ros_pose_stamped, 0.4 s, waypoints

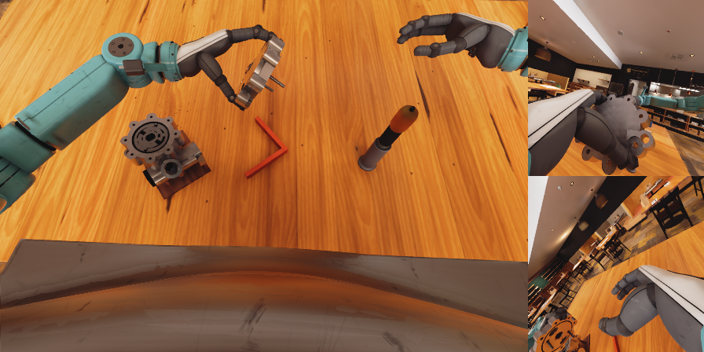R 530 -245 281, -15 98 -15, 96 11 -24, 48, tips 15 16 124, 21 78 125, 4 79 125. L 452 31 255, -44 -82 -36, -72 56 -40, 96, tips 13 1 125, 19 -119 114, 3 -117 117. Base. Head 3 66. Camera 123 3 593, 40 2 -92, 4 -100 0
right_pose: {position: {x: 0.5298, y: -0.2453, z: 0.2810}, orientation: {x: -0.562, y: -0.512, z: -0.358, w: 0.543}}
right_gripper: {position: 0.0477}
right_thumb: {thumb_x: 0.0150, thumb_y: 0.0158, thumb_z: 0.1241}
right_index: {index_x: 0.0210, index_y: 0.0783, index_z: 0.1250}
right_middle: {middle_x: 0.0042, middle_y: 0.0788, middle_z: 0.1253}
left_pose: {position: {x: 0.4521, y: 0.0313, z: 0.2554}, orientation: {x: 0.255, y: -0.783, z: 0.392, w: 0.411}}
left_gripper: {position: 0.0960}
left_thumb: {thumb_x: 0.0130, thumb_y: 0.0008, thumb_z: 0.1251}
left_index: {index_x: 0.0189, index_y: -0.1190, index_z: 0.1141}
left_middle: {middle_x: 0.0027, middle_y: -0.1168, middle_z: 0.1170}
base: {forward: 0.0000, left: 0.0000, turn_left: 0.000}
head: {pan: 0.044, tilt: 1.159}

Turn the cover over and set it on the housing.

right_pose: {position: {x: 0.5295, y: -0.2452, z: 0.2812}, orientation: {x: -0.562, y: -0.512, z: -0.358, w: 0.542}}
right_gripper: {position: 0.0482}
right_thumb: {thumb_x: 0.0150, thumb_y: 0.0155, thumb_z: 0.1241}
right_index: {index_x: 0.0211, index_y: 0.0785, index_z: 0.1250}
right_middle: {middle_x: 0.0043, middle_y: 0.0790, middle_z: 0.1253}
left_pose: {position: {x: 0.4392, y: 0.1137, z: 0.2433}, orientation: {x: 0.171, y: -0.891, z: 0.220, w: 0.359}}
left_gripper: {position: 0.0886}
left_thumb: {thumb_x: 0.0154, thumb_y: -0.0173, thumb_z: 0.1271}
left_index: {index_x: 0.0243, index_y: -0.1154, index_z: 0.1160}
left_middle: {middle_x: -0.0003, middle_y: -0.1089, middle_z: 0.1190}
